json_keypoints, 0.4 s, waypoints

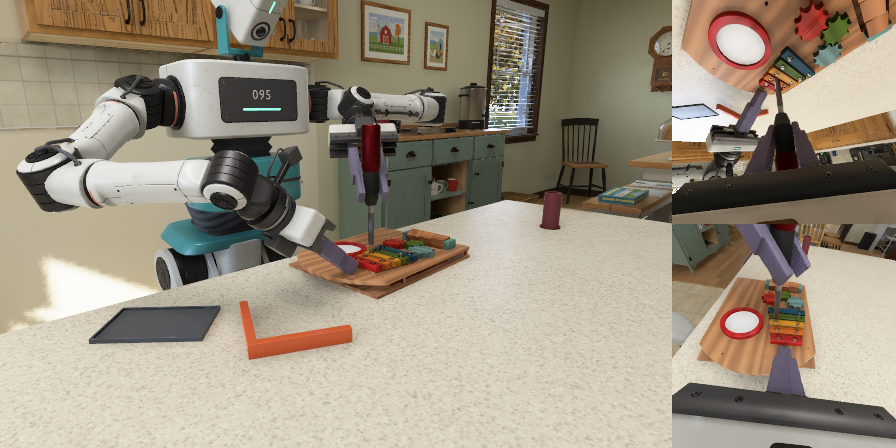R 526 -86 40, 2 77 -64, 100 -2 1, 0. L 517 -17 153, 66 -48 -58, 59 81 0, 29. Base. Camera 1026 -543 283, -73 63 -25, 66 75 -2
{"right": {"points": [524.1, -178.1, 116.8, 516.4, -85.4, 40.4, 536.4, -85.8, 40.5]}, "left": {"points": [437.9, 40.4, 223.0, 531.3, 3.3, 153.1, 502.4, -36.6, 153.0]}, "base": [0.0, 0.0, 0.000]}

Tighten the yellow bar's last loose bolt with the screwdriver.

{"right": {"points": [524.5, -177.6, 114.6, 513.9, -85.9, 37.0, 538.1, -86.1, 37.2]}, "left": {"points": [438.4, 40.5, 224.2, 523.0, -8.3, 153.8, 511.3, -24.5, 153.8]}}
